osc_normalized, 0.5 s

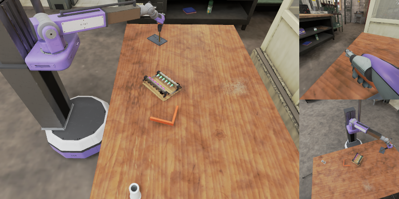R 697 562 840, -17 53 -83, 98 14 -12, 0, tips 66 95 80, 21 35 72, 5 33 71, -11 32 71, -28 38 73. Base. Camera 653 -1021 1655, -1 66 -75, 100 2 0

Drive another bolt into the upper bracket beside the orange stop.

[-0.003, 0.004, -0.033, -0.010, -0.005, 0.003, 1.00, 0.000, 0.000, 0.000, 0.000, 0.000, 0.000, 0.000, 0.000, 0.000, 0.000, 0.000, 0.000, 0.000, 0.000, 0.000, 0.000, 0.000, 0.000]
